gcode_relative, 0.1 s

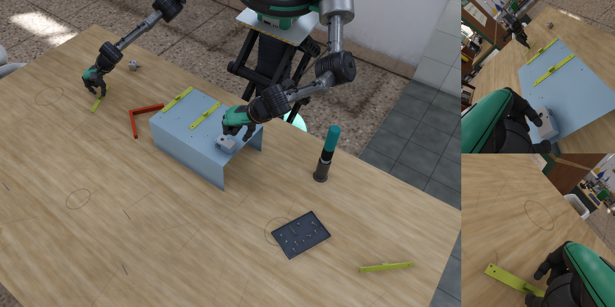R 589 -415 32, 0 0 -100, 33 -94 0, 11, tips 15 28 124, 15 66 125, 6 43 74, -10 40 66, -21 39 59. L 572 240 210, 4 -1 -100, -3 100 -1, 11, tips 15 -28 124, 15 -65 125, 6 -43 74, -10 -40 66, -21 -39 59. Base. Camera 1151 644 1013, -50 -37 -78, -60 80 -1

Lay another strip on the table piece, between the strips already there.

T1 G91 G1 X0.1 Y-0.3 Z-4.6 A0.0 B0.0 C0.0 S3.7
T1 M100 (middle) 0.0 0.0 -1.1
T1 M100 (ring) 0.0 0.0 -1.0
T1 M100 (little) 0.0 0.0 -1.1
T2 G91 G1 X0.0 Y0.0 Z0.0 A0.0 B0.0 C0.0 S11.2
